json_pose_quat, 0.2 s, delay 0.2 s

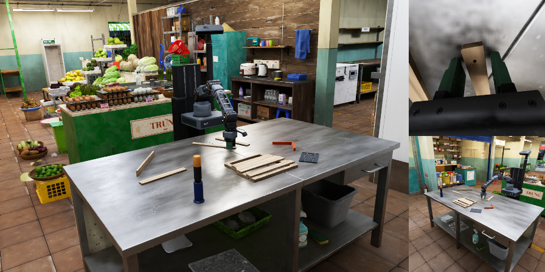R 642 -163 774, 0 -1 -100, 52 -85 1, 40. Base. Camera 2202 -1342 1415, -81 51 -28, 54 84 -4
{"arm": {"position": [0.642, -0.163, 0.774], "rotation": [0.003, 0.963, 0.271, -0.002], "gripper": 0.040}, "base": [0.000, 0.000, 0.000]}

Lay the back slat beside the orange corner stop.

{"arm": {"position": [0.641, -0.162, 0.774], "gripper": 0.000}}
